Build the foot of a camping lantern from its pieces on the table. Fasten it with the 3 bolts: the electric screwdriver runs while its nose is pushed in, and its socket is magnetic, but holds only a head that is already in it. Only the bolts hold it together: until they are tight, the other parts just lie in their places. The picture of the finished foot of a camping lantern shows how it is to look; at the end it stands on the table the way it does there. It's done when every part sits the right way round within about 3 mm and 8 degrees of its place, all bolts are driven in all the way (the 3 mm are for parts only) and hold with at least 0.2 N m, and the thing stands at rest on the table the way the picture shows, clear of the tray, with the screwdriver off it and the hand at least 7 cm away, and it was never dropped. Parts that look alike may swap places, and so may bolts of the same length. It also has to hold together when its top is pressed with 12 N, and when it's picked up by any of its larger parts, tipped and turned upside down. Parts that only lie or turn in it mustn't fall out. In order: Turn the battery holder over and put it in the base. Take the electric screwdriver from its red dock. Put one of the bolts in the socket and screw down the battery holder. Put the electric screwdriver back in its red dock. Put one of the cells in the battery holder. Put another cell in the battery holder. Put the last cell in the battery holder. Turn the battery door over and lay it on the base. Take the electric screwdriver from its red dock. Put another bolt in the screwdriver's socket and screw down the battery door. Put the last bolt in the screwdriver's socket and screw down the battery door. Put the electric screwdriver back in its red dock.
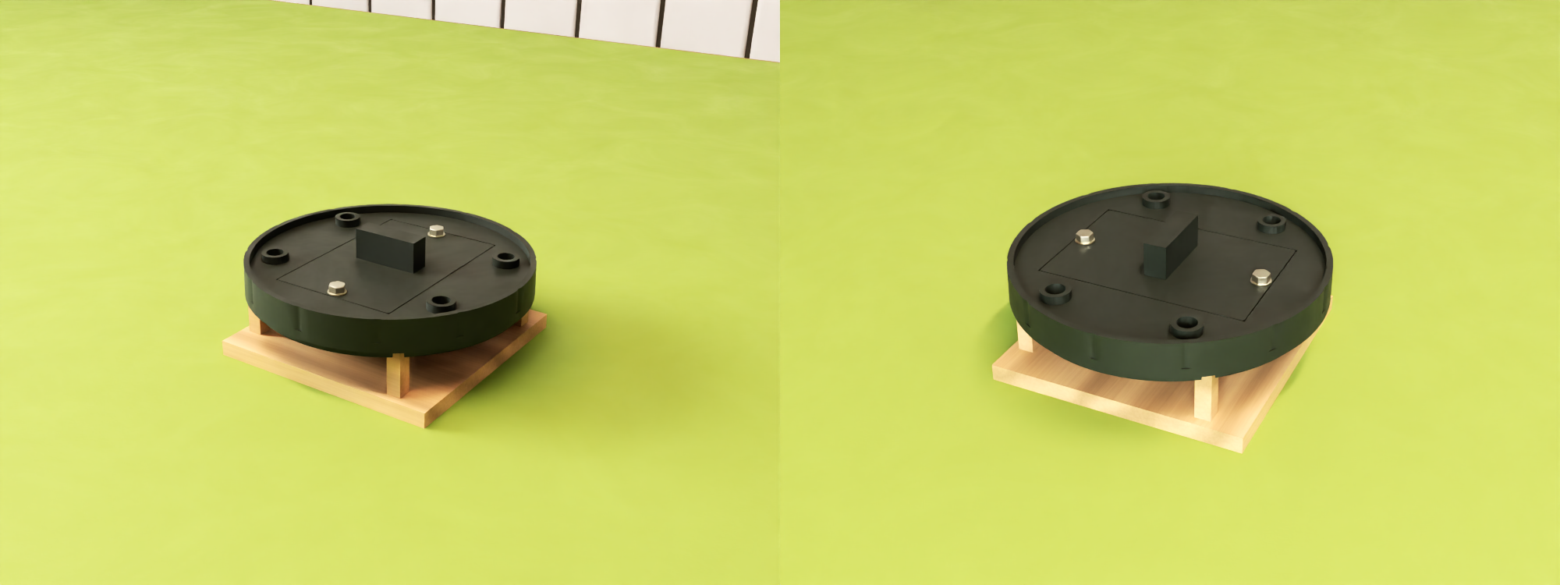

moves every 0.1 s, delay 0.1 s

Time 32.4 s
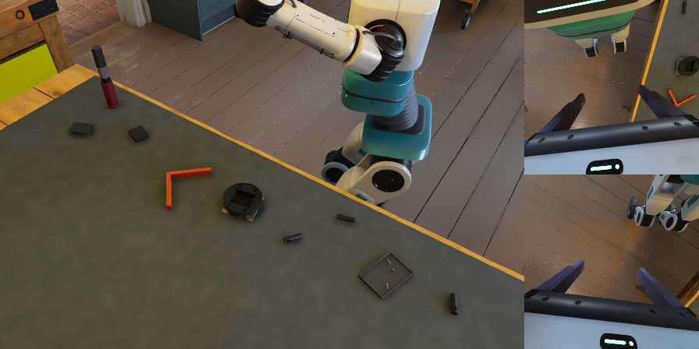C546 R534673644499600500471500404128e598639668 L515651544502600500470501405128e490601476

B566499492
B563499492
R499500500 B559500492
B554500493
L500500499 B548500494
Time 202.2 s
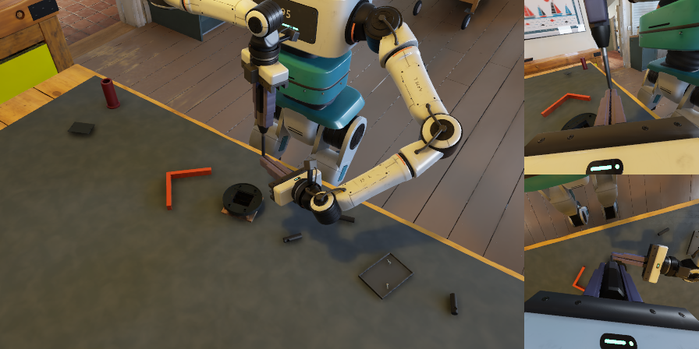C546 R500671460500600500553500415032e442609508 L500706460447520582584500554002e598659429

R500500500500530500500
R500500500500537500500
R500500500500538500500
R500500500500537500500
R501500500499536500500
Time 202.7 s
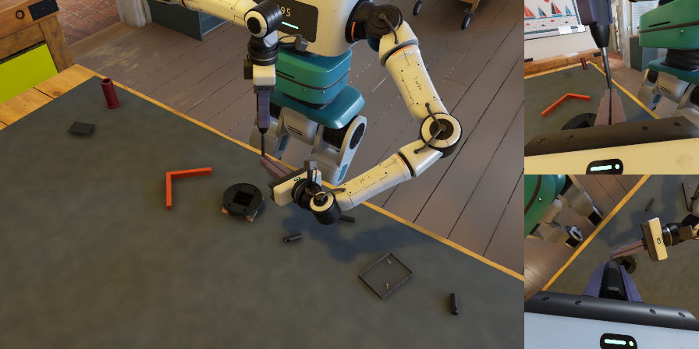C546 R500671460500600500490500401032e443605508 L500706460447520582584500554002e598658430

R501500500499536500500e503490503
R500500500500533500500
R500499500500509500500
R500500500499484500500
R500500500500488500500
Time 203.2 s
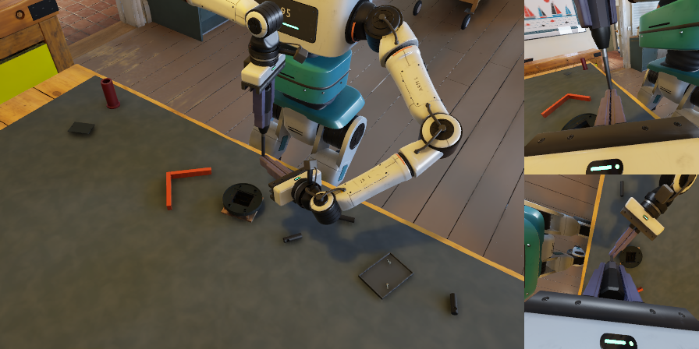C546 R500672460499600500462499408032e443603509 L500706460447520582584500554002e598659429

R499499500500503500500
R500499500
R500499500500499500500
R500499500500497500500
hold
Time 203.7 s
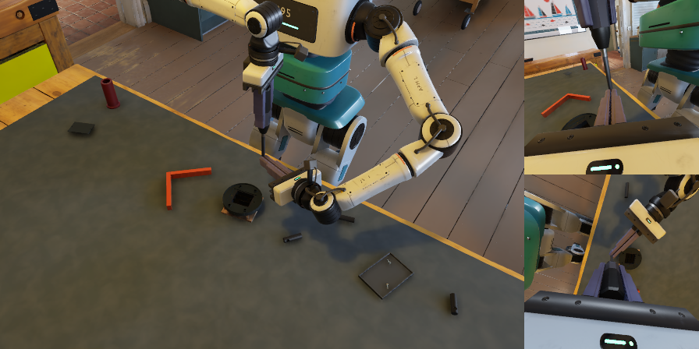C546 R500671460499600500462500408032e443603509 L500706460447520582584500554002e598659429

hold
hold
hold
hold
hold
hold
hold
hold
hold
hold
hold
hold
hold
hold
hold
hold
hold
hold
hold
hold
hold
hold
hold
hold
hold
hold
hold
hold
hold
hold
hold
hold
hold
hold
hold
hold
hold
hold
hold
hold
hold
hold
hold
hold
hold
hold
hold
hold
hold
hold
hold
hold
hold
R500500500
hold
R500500500
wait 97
R500500500500495500500
R499500500500488500500
R499500500500484500500
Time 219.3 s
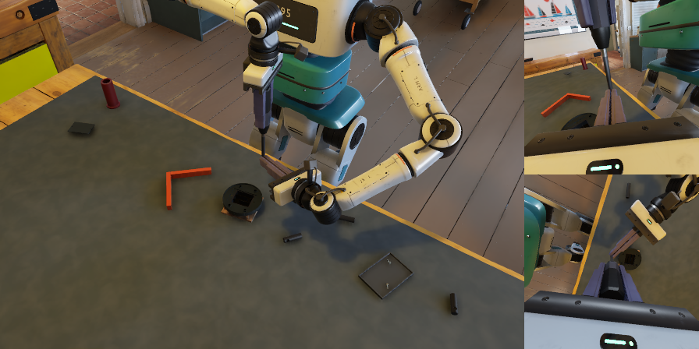C546 R500672460500600500467500405032e443604509 L500706460447521582584500555002e598659429

R499500500500482500500
R499501500500482500500
R500501500500482500500
R500500500499484501500
R500500500499488501500
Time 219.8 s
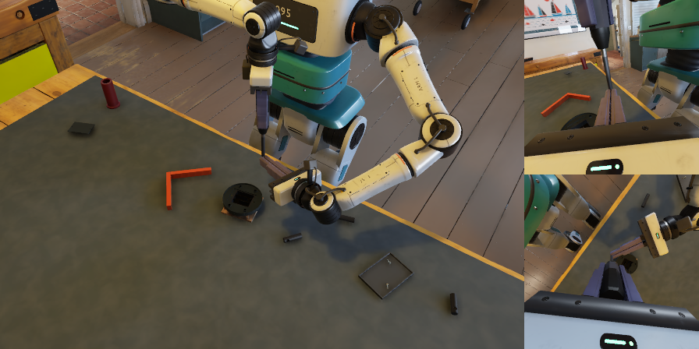C546 R500672460500600500501500400032e442606508 L500706460447521582584500555001e598659429

hold
R499500500500503500500
R500500500500506500500
hold
hold
